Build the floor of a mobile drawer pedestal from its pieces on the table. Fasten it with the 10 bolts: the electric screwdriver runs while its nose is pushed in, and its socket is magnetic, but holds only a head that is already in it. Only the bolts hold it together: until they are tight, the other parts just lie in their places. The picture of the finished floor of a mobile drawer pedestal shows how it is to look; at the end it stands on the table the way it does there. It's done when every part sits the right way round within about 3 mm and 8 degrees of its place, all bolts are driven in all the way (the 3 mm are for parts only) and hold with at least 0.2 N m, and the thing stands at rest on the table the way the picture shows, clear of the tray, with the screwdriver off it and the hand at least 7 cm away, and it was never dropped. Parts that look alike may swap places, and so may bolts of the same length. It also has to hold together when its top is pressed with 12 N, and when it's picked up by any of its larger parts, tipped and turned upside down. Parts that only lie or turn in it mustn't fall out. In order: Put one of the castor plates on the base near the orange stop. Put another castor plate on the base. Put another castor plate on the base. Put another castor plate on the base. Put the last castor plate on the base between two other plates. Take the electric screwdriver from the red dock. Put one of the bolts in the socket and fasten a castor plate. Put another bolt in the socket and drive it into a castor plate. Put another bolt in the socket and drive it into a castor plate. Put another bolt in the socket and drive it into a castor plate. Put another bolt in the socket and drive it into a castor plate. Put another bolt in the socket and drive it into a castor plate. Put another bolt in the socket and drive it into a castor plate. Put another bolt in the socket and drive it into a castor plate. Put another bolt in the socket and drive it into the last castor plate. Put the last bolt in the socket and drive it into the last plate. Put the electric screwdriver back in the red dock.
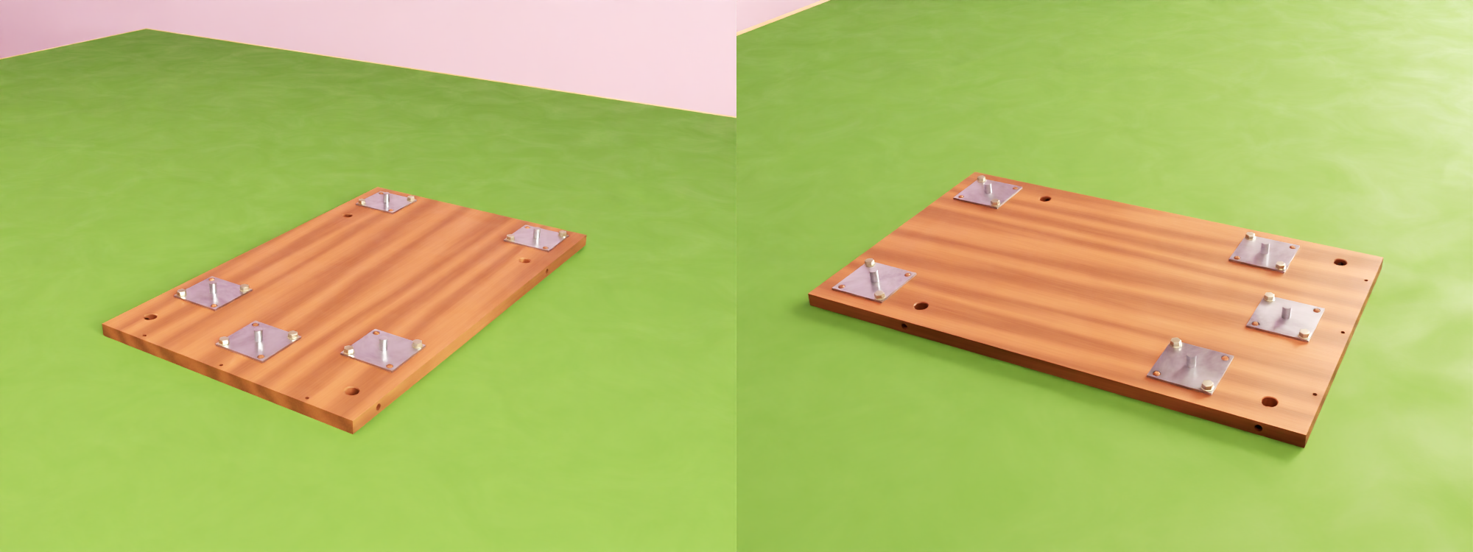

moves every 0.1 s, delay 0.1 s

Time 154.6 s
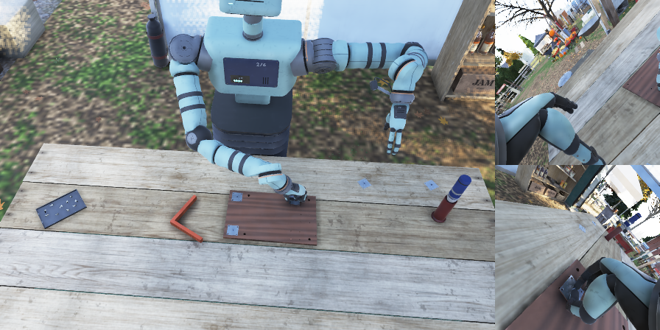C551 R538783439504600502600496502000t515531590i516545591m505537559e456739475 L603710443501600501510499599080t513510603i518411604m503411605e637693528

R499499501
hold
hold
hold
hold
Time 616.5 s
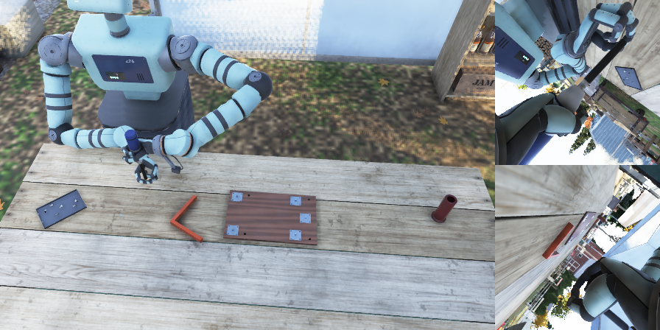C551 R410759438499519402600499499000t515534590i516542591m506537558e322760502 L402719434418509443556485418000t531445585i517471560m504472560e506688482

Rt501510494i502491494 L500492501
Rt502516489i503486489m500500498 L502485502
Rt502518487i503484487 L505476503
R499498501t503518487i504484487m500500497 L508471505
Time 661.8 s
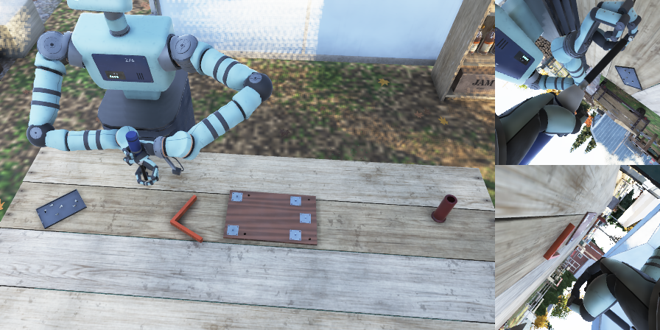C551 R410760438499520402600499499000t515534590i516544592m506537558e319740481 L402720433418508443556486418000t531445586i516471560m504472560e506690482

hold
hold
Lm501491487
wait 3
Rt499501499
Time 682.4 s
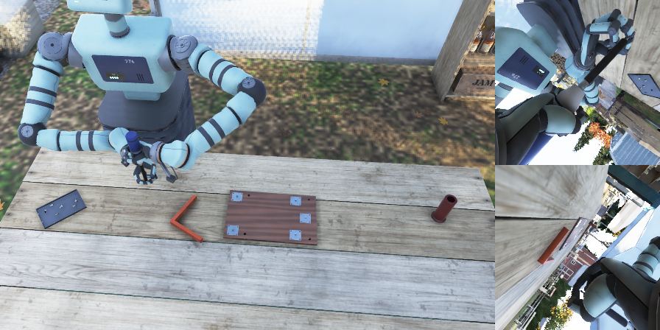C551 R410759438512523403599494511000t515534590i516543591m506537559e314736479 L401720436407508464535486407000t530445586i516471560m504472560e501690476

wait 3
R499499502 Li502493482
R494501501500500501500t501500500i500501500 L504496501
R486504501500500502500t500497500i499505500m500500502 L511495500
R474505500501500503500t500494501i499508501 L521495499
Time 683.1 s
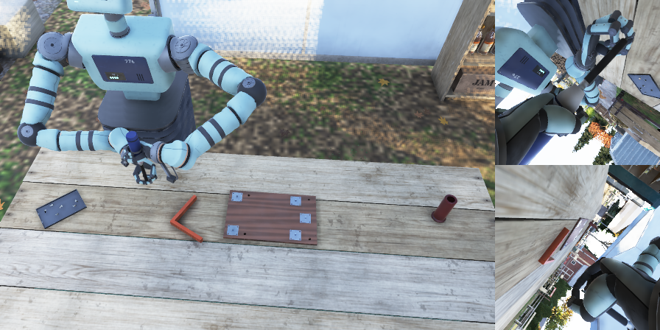C551 R409760438511523403599495511000t515534590i516543591m506537559e313736479 L402720436407508464535486407000t530445586i516471560m504472560e502690477

R463504497503500503500t500494501i499508501e468486503 L531495497500499500500
R457501497505502502500m500500502 L539495494500497500500
R455498497507505501500i500502500 L543495492500494499500m501491487
R460496496507513500500e477494509 L546496491500489499500
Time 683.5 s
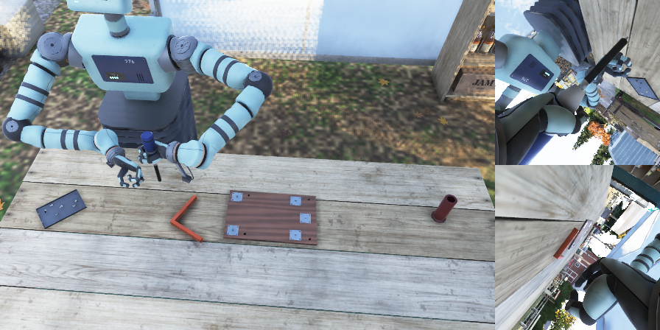C551 R394762437509528404600498509003t515528591i515551592m506537561e300731481 L415719434408507462537486408000t530445586i517471560m505472560e507688483

R467496495506521499500 L549497490500484500500
R473497496504528499500 L548498490500482500500m500491487
R477498498503533499500e521536514 L544499490500481500500
R479498499502534500500 L542499490500480499500
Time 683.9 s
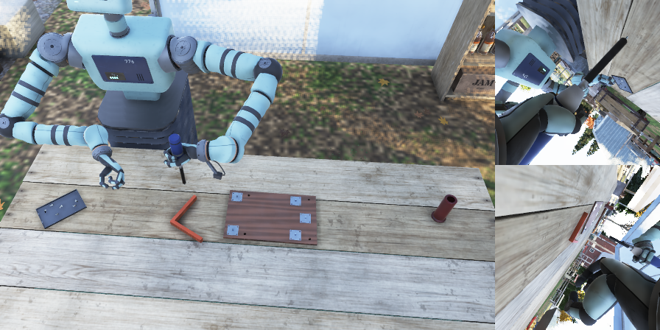C551 R378762436483537409598498481004t515527591i515552592m506536562e295734486 L437718428419508442556487419000t531445586i517471560m505472560e515685496

R479498499501534500500 L540498491500480499500
R478498498500535500500 L541499491500481499500
R477499497500536500500 L543502491500481500500
R477499496500535500500e545524516 L544506492500481500500
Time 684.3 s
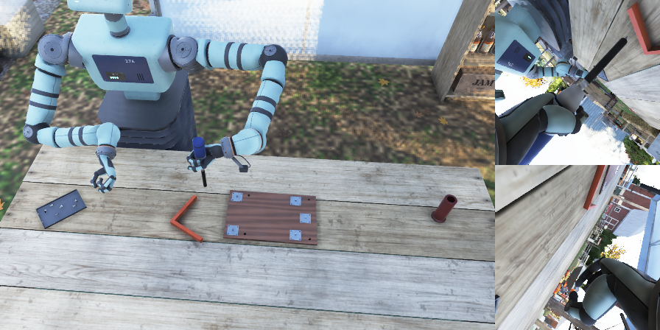C551 R368761436441539430576498435004t515527591i515552592m506537562e309751495 L457718422439508421578486439000t531445586i517471560m505472560e519680507

R477498496499535500500 L545509494500480499500m499491487
R477497497499535501500 L544509493501480499500
R477497498500534501500 L542508491501481500500
R476498497500534500500 L542508492500481500500
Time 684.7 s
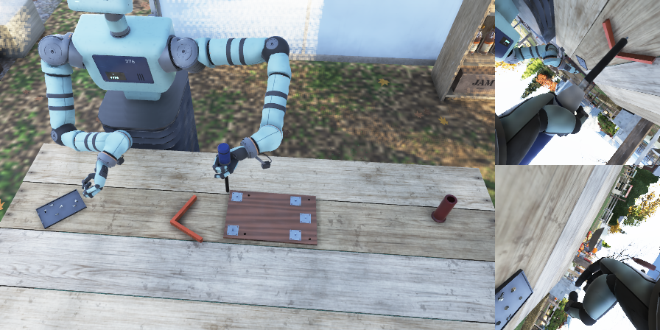C551 R358761436413540469532498405004t515527591i515552592m506537562e328760501 L478723417465508407592486465000t531445586i517471560m504472560e520678513

R475500497500534500500e535491493 L542508495500480500500i501493483
R475499497500534500500e529485485 L542508497500480499500t498492495
R475497496499534500500e527481482 L541509498500480499500
R475497496497532497500 L542508497500480500500
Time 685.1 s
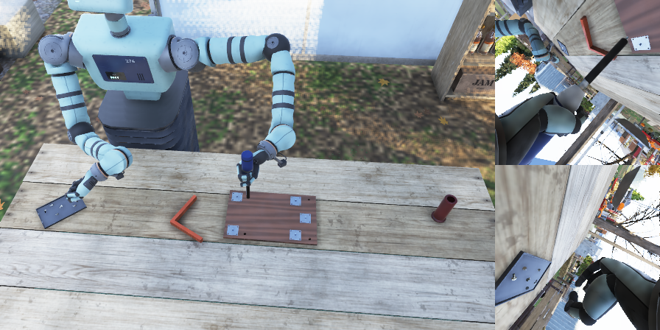C551 R348761436410540517480498402004t515527591i515552592m506537562e343757499 L498727413494507400599486493000t531445586i516471560m504472560e521677516

R476496497495530493500e520481483 L543507496500481500500m500491487
R477497499491527489500 L543508497501480500500
R478497499487524485500 L542509497501480500500
R478499501484519482500 L543508497500481500500
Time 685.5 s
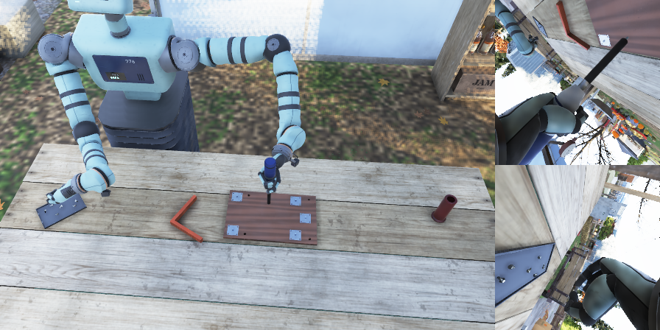C551 R339761434432551552438496422004t515527591i515552592m506537562e352750492 L519732411523507403597486522000t531445586i516471560m504472560e521678517

R479502502480513481500e489505502 L544505497500481500500
R479508502477507481500 L543505497500484500500e499510489
R479515502475502480500e463522515 L540508496500489500500
R480519502474500480500e452523521 L535510495500494500500
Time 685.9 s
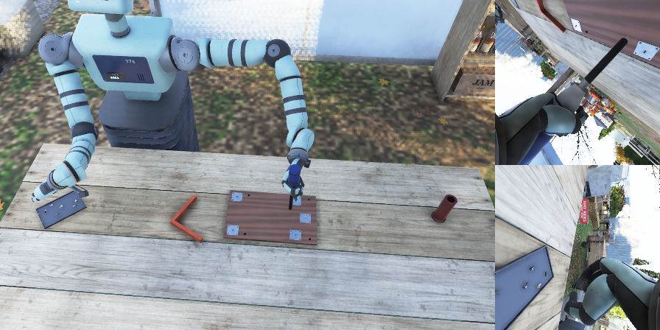C551 R332764433462582543421496438004t515527591i515552592m506537562e348752494 L541736409547507412588486546000t531445586i516471560m504472560e521682514

R483520503474500480500 L529511497
R484524504477500482500 L519514500m501491487
R485524503481500485500e454513528 L509514501
R487521502488500490500 L503511501
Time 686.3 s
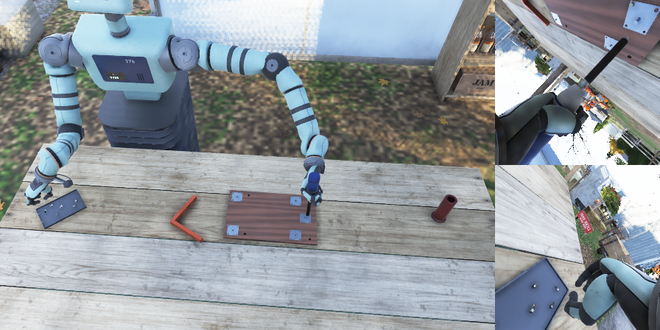C551 R326773432488599508420495440004t515527591i515552592m506537562e327762506 L554742407551506414585486550000t531445586i516471560m505472560e520690507

R491517501495500495500 L500506501
R495510501498500498500 L500502501
R498503501 Lm500491487
L498498501501499501500
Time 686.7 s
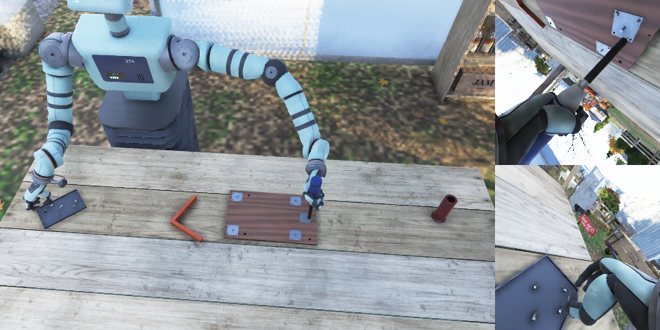C551 R322781432498600496420496440004t515527591i515552592m506537562e316764513 L556746407552506415585486551000t531445586i516471560m505472560e520694505

hold
hold
hold
L499497502
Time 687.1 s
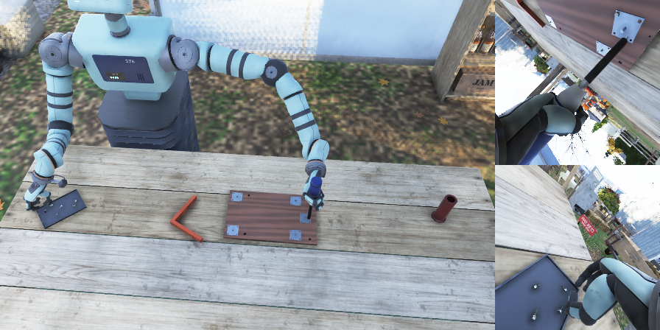C551 R322781432498600496420496440004t515527591i515552592m506537562e317764513 L556747407552507415585486551000t531445586i516471560m505472560e520694505

hold
hold
hold
Lm499491487
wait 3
